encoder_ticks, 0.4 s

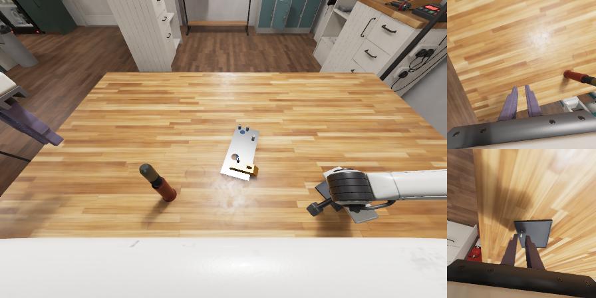R joints 88 64 -128 139 -137 102 161, 288 -400 38, 16 -59 -79, 97 24 1, 20. L joints 74 80 -54 106 93 -110 17, 380 442 232, 0 0 -100, -14 -99 0, 20. Torso joints 330. Base. Head 0 55. Camera 142 0 528, 57 0 -82, 0 -100 0
3044,2776,590,3632,495,3206,3875,20,2891,2963,1431,3253,3109,794,2243,20,330,0,0,2048,2048,2674

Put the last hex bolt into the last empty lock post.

3018,2776,611,3622,490,3207,3866,20,2911,2958,1425,3247,3113,781,2243,20,322,0,0,2048,2048,2674
